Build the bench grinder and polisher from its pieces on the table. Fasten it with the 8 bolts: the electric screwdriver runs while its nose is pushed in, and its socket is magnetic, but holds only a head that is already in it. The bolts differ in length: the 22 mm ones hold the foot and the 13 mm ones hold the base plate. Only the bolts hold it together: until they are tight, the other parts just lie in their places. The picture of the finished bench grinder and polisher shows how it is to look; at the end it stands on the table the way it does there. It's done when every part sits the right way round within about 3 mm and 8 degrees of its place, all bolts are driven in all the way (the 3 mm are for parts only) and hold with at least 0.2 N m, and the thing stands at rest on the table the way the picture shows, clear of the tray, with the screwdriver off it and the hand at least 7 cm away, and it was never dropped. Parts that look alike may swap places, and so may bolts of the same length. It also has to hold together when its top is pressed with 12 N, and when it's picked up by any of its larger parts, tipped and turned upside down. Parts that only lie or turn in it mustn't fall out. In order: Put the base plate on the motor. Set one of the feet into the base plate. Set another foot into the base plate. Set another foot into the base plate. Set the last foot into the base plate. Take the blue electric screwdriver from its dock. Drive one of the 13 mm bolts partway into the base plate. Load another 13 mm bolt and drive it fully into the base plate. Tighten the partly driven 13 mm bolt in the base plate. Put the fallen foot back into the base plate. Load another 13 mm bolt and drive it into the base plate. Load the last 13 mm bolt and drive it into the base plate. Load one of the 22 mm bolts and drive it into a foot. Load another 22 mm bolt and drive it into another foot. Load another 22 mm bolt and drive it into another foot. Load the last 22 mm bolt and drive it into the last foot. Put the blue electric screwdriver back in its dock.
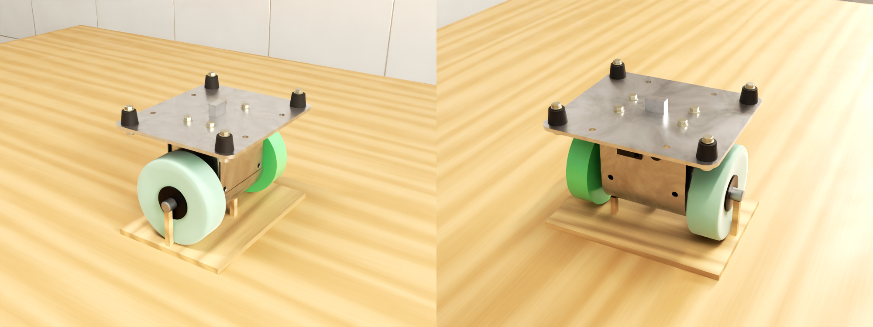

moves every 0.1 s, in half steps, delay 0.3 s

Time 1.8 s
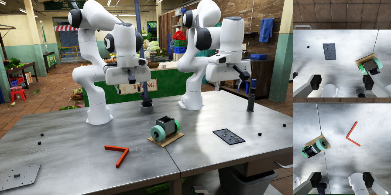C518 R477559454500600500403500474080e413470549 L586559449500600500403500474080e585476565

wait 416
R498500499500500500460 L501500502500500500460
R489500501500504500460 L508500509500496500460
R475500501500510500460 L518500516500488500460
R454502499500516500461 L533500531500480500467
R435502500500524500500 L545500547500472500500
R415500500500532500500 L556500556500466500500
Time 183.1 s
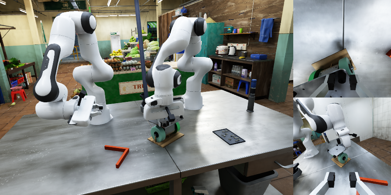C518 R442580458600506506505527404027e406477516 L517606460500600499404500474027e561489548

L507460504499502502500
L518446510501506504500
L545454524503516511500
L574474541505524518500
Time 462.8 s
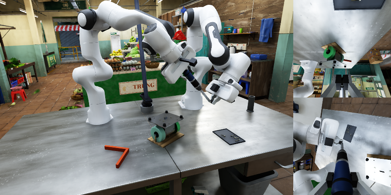C518 R549547474562577516438561451031e429473534 L581587483441579485526500403003e588472579

hold
L500502500
L504508501
R500500500500500500500 L500498500
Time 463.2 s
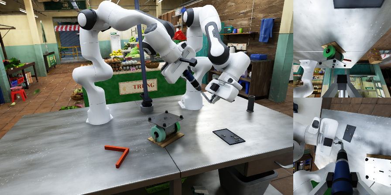C518 R549547474562577516437560451031e429473534 L581586483441579484526500403000e588472580

hold
hold
hold
hold
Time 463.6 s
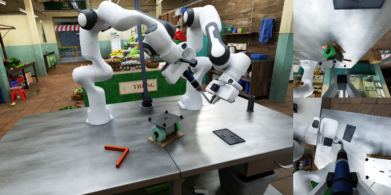C518 R549548474561577516437560451031e429474534 L581587483440579484526500403000e588472579

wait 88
L500500500500500500514
L500500500500500500511
hold
hold
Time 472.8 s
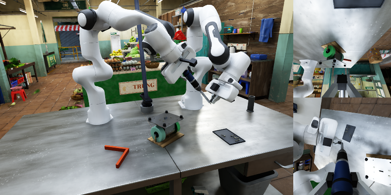C518 R549547474561578516437560451031e429474534 L581586483440579484526500403000e588472580

R498496499 L500498500
R494490498 L506492502
R486484498499500502500 L516486503501500498500
R472480504497500510500 L534484504504498493500
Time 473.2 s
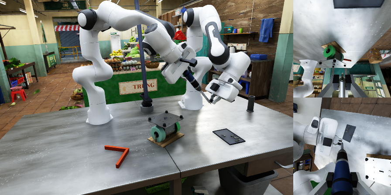C518 R549548474561577516437560451031e429474534 L581586483440579484526500403011e588472580

R461482513494500519500 L547494503506494485500
R458490521492500527500 L551524496511492478500
R459502525493500531500 L548554491514490473500
R460508528492500533500 L545570488515490469500
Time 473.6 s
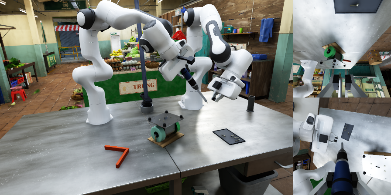C518 R545545474557581515434556450031e427473537 L586584483443581485527501404011e588471582

R462506528490498533500 L546570486512488466500
R462504528490498533500 L545570488512488466500
R460504528492500533500 L543570488512488466500
R460506528492500533500 L543570488512488466500
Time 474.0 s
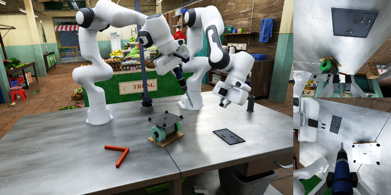C518 R536545480537593509423536448031e424471543 L596595481461592490534504406011e588473575

R463510527493500531500 L543574488510488467500
R468522524492500527500 L541580487507488469500
R476530518494498519500 L530586490505492475500
R486530511499498510500 L518580495503496484500
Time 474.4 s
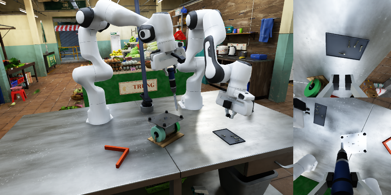C518 R528547486513599503417512446031e422471548 L606609479485599496544503410011e588477562

R495520503 L509566498502498492500
L504544499
R502500501 L500526500
L500510500498500499500
